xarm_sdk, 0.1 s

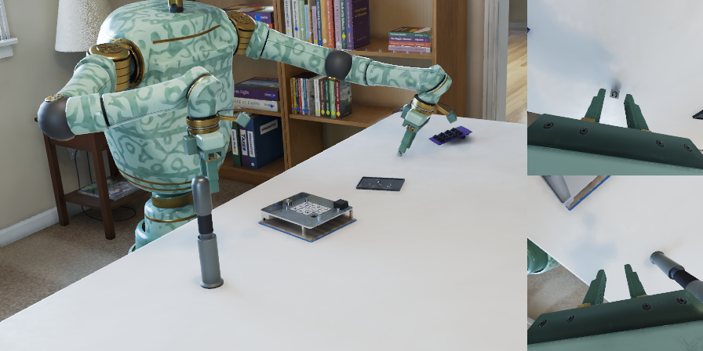R 459 -320 922, 0 1 -100, 87 -49 0, 33. L 528 428 793, -40 -7 -91, 17 -99 0, 34. Base. Camera 1507 -1424 1476, -59 73 -34, 79 61 -8
right.set_servo_cartesian([458.9, -320.1, 922.1, -179.7, -0.3, 60.4])
right.set_gripper_position(259)
left.set_servo_cartesian([528.2, 428.3, 793.0, 179.8, 23.9, 9.4])
left.set_gripper_position(264)
base.move(0.0, 0.0, 0.0)

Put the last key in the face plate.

left.set_servo_cartesian([527.8, 428.8, 791.5, 179.8, 23.9, 9.4])
